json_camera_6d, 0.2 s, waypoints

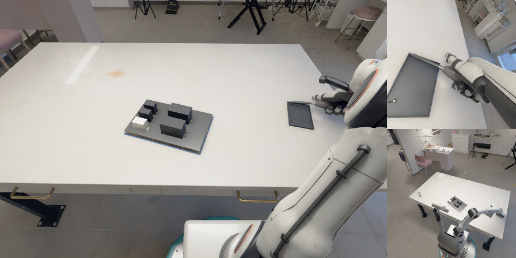R 563 -34 808, -8 77 64, 56 -49 66, 0, tips 93 135 113, 31 45 96, 8 45 81, -16 45 72, -41 60 63. Base. Head 0 50. Camera 592, 0 -64 -77
{"arm": {"position": [0.563, -0.034, 0.808], "rotation": [-0.822, -0.411, 0.394, 0.564, -0.494, 0.661], "gripper": 0.000, "thumb": [0.093, 0.135, 0.113], "index": [0.031, 0.045, 0.096], "middle": [0.008, 0.045, 0.081], "ring": [-0.016, 0.045, 0.072], "little": [-0.041, 0.060, 0.063]}, "base": [0.000, 0.000, 0.000], "head": [0.000, 0.874]}

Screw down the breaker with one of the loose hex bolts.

{"arm": {"position": [0.572, -0.031, 0.797], "rotation": [-0.820, -0.406, 0.403, 0.567, -0.492, 0.660], "gripper": 0.000, "thumb": [0.091, 0.136, 0.114], "index": [0.031, 0.045, 0.092], "middle": [0.008, 0.049, 0.081], "ring": [-0.017, 0.047, 0.070], "little": [-0.041, 0.059, 0.064]}, "base": [0.000, 0.000, 0.000], "head": [0.001, 0.875]}
